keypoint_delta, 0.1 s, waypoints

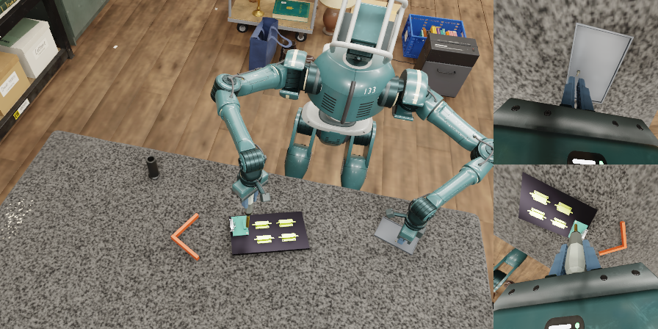R 44 1115 727, 0 100 0, -73 1 -68, 27. L 606 1323 707, 0 100 1, 56 0 83, 6. Base. Camera 1359, 3 79 62, 100 -3 0

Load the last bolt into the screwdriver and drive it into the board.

R500500500481499482521499518 L501502500502499504497499497 B500500500
